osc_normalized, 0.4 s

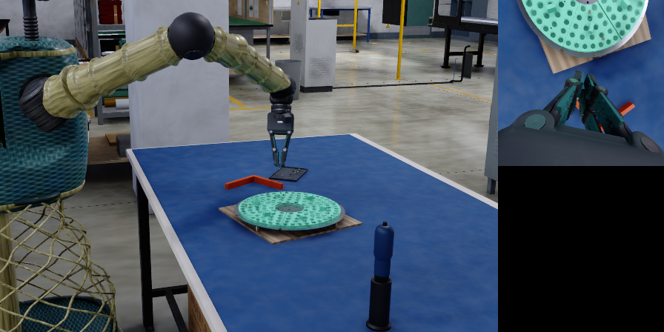R 736 -364 105, -14 -29 -95, -90 44 0, 6. Base. Camera -30 -2162 646, 33 90 -27, 94 -35 0

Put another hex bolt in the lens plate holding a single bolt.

[-0.158, -0.171, -0.011, 0.155, -0.151, -0.730, 0.99, 0.000, 0.000, 0.000]
